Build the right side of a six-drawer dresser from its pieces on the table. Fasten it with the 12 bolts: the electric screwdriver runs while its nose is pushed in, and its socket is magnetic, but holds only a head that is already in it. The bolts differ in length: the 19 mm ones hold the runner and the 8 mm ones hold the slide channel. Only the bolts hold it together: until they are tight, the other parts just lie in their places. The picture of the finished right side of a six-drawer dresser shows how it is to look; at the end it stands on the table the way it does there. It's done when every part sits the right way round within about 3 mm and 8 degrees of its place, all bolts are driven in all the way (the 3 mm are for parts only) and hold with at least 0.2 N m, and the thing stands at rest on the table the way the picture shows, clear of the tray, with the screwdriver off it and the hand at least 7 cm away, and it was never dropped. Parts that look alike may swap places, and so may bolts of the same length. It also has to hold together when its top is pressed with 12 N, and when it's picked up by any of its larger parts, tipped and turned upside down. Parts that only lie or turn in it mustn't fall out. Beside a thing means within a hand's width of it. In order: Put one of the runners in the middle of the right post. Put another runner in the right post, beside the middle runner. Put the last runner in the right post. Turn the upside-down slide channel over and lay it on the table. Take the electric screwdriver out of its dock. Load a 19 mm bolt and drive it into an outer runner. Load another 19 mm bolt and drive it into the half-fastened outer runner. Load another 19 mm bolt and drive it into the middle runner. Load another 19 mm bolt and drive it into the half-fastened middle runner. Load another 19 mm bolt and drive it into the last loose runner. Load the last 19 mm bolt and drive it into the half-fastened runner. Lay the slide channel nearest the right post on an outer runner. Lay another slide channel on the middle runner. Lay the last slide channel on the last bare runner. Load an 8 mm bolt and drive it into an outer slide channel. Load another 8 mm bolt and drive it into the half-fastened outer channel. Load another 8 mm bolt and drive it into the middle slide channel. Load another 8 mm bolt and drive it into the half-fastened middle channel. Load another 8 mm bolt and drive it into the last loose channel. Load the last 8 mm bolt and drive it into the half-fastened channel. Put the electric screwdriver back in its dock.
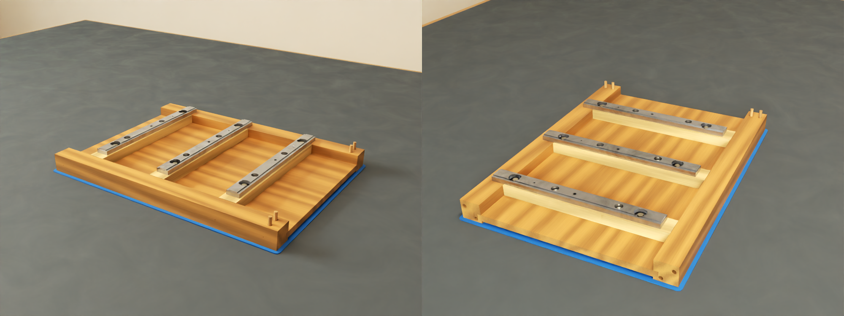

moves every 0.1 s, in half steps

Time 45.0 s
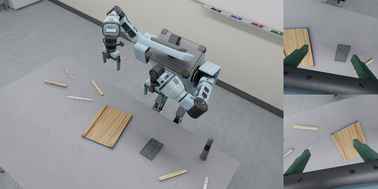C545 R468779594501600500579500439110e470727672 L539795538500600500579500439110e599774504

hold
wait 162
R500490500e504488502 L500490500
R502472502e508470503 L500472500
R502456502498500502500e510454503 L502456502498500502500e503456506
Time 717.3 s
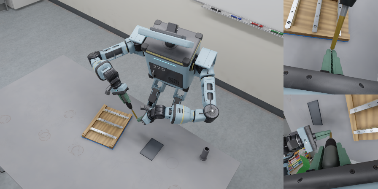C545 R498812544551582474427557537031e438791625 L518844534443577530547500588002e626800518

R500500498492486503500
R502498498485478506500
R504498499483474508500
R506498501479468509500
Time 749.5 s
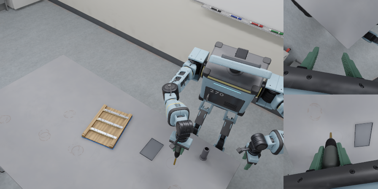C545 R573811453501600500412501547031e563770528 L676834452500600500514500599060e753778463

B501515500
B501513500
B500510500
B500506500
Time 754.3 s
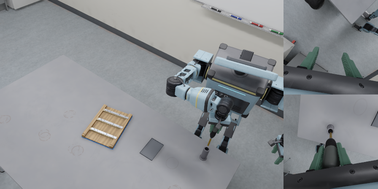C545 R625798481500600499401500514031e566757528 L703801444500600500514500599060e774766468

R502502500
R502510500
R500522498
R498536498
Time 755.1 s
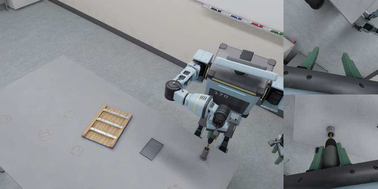C545 R625813480500600499401500514031e565764528 L703801444500600500514500599060e774766468

R500552500
R500552500
R500548500
R500538500e500514502
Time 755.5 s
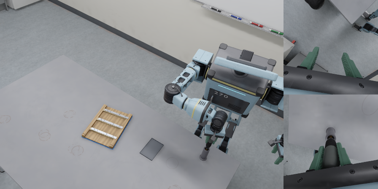C545 R625825480500600499401500514031e564771527 L703801444500600500514500599060e774766468

R500524500
R500510500
hold
hold
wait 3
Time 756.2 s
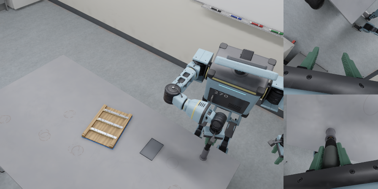C545 R625827480500600499401500514031e564772528 L703801444500600500514500599060e774766468

hold
R500502500
R500506500
R500508500
R500508500
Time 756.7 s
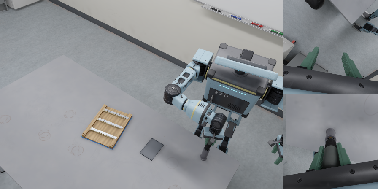C545 R625828480500600499401500514031e564773528 L703801444500600500514500599060e774766468

R500508502
R500508502
R500508500
R500510500
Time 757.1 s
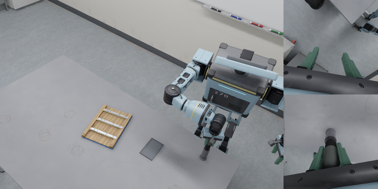C545 R625830481500600499401500514031e564774528 L703801444500600500514500599060e774766468

R498510500
R498510500
R498498500500500500500
hold
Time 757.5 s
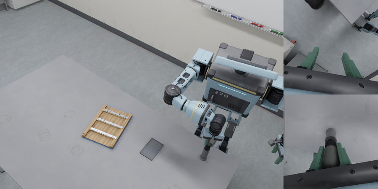C545 R625830481500600499401500514031e564774528 L703801444500600500514500599060e774766468

hold
hold
hold
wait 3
R498500500500500502529
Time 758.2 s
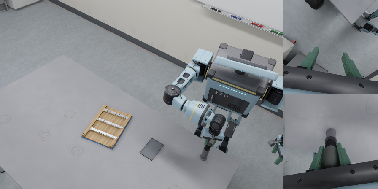C545 R625830481501600499401501514031e564774528 L703801444500600500514500599060e774766468

hold
hold
hold
hold
hold
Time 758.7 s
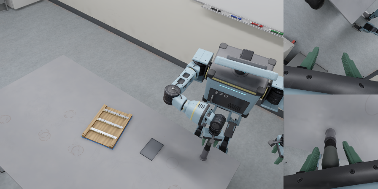C545 R625830480500600499401500514060e564774528 L703801444500600500514500599060e774766468

R500498500
R500488500
R502474500
R500456502
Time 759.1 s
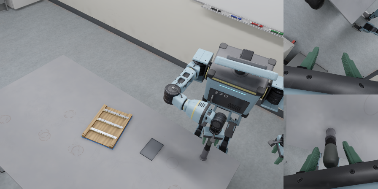C545 R625826481500600499401500514060e564772528 L703801444500600500514500599060e774766468

R500440502
R500430500
R500428500
R500428500
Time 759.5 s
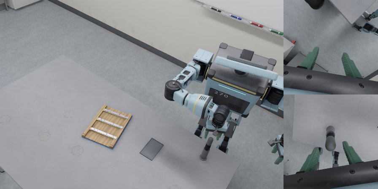C545 R625811481500600499401500514060e564765528 L703801444500600500514500599060e774766468

R500436500
R500454500
R502472500
R500486500
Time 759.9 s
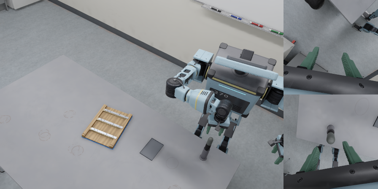C545 R625802481500600499401500514060e565759528 L703801444500600500514500599060e774766468

hold
hold
hold
hold
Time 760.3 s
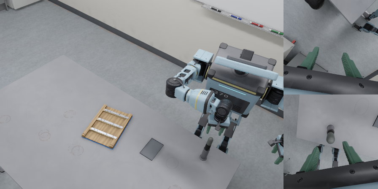C545 R625802481500600499401500514060e565759528 L703801444500600500514500599060e774766468

hold
hold
hold
hold
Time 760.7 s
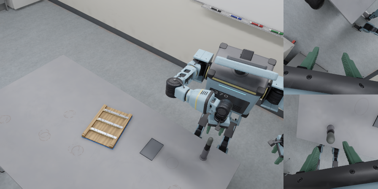C545 R625802481500600499401500514060e565759528 L703801444500600500514500599060e774766468

done
